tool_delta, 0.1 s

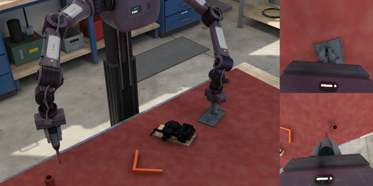R -387 991 1179, 0 100 0, -96 0 -28, 34. L 330 1248 1665, 0 100 0, 57 0 -82, 9. Base. Camera 1263, -3 56 83, 100 5 0

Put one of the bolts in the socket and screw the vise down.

R500500499500500500466 L500500500499500500491 B500500500
